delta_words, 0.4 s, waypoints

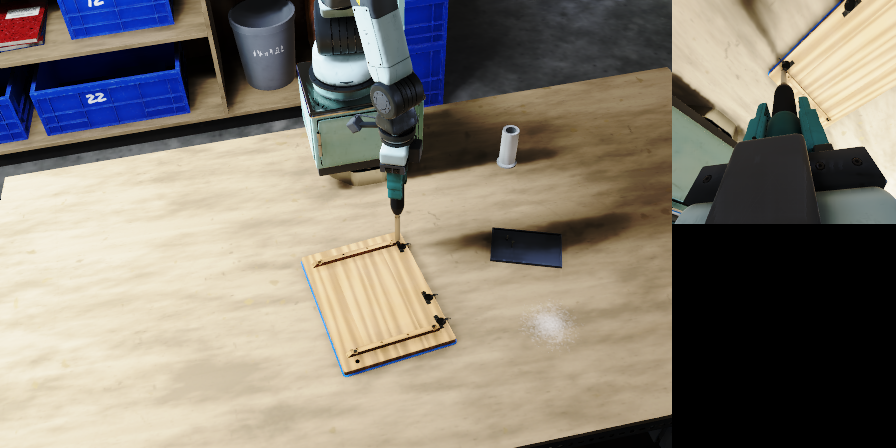R 62 989 1075, 0 100 0, -26 0 -97, 36. Camera 1173, -5 71 70, 100 6 0

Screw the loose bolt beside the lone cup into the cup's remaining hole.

R down 2 tipaway 0 close 10
